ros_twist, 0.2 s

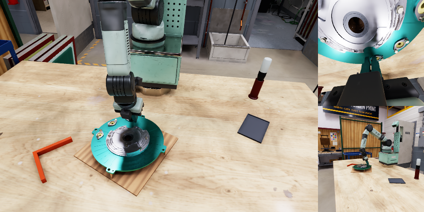R 339 -39 68, -37 4 -93, -10 -100 0, 8. Camera 916 107 600, -78 -6 -62, -11 99 3

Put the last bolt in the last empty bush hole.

twist: {linear: {x: -0.002, y: 0.000, z: 0.000}, angular: {x: 0.00, y: 0.00, z: 0.00}}
gripper: {position: 0.000}
